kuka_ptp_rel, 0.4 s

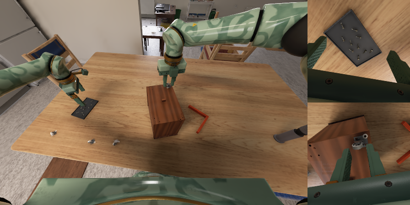R joints 115 17 -114 84 -97 87 26, 529 -73 212, 0 0 -100, 18 -98 -1, 28. L joints 85 58 -89 79 -123 94 -74, 532 414 109, 0 0 -100, -93 -38 0, 108. Torso joints 301. Base. Head 0 54. Camera 154 0 567, 59 0 -81, 0 -100 0

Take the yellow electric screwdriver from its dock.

R: PTP_REL {A1 1.09, A2 -0.02, A3 0.33, A4 -0.21, A5 0.56, A6 1.15, A7 -0.81}
